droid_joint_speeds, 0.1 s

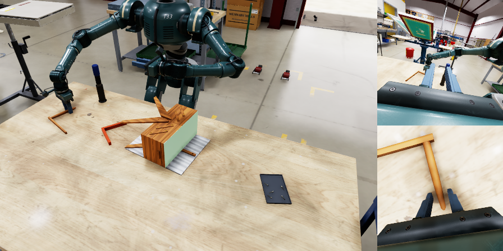R joints 61 46 -80 62 -103 71 34, 529 -377 12, 0 0 -100, -30 -95 0, 36. L joints 54 52 -53 101 -29 51 -77, 458 82 365, 0 -100 -1, -100 0 0, 26. Torso joints 414. Base. Camera 1363 753 860, -72 -33 -61, -42 91 1

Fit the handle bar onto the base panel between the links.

[0.00, 0.00, 0.00, 0.00, 0.00, 0.00, 0.00, 1.00, 0.00, 0.00, 0.00, 0.00, 0.00, 0.00, 0.00, 0.76, 0.000, 0.000, 0.000, 0.00]
